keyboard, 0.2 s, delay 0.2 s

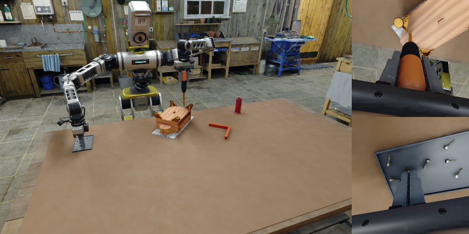R -497 631 975, 0 100 0, -27 0 96, 2. L 48 381 1295, 1 100 -1, -96 1 -28, 33. Base. Camera 1407, 0 44 90, 100 0 0

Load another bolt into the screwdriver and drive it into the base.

R> x2 L> d2 w1 x33
